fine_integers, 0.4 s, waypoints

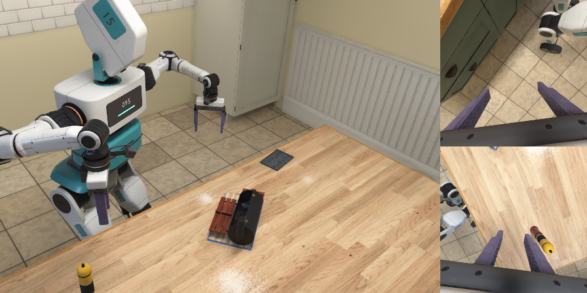R 412 -441 294, -1 1 -100, 60 -80 -1, 51. L 266 460 57, 0 0 -100, -91 -42 0, 114. Base. Camera 1044 -1066 1094, -35 76 -55, 89 46 6
41198,-44108,29409,-29715,-9874,39,5068,26598,45998,5667,-26407,16965,-58,11382,0,0,0

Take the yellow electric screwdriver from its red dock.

43740,-53358,27351,-30484,-7808,32,6768,26590,45999,5680,-26404,16964,-51,11382,-5,5,-1
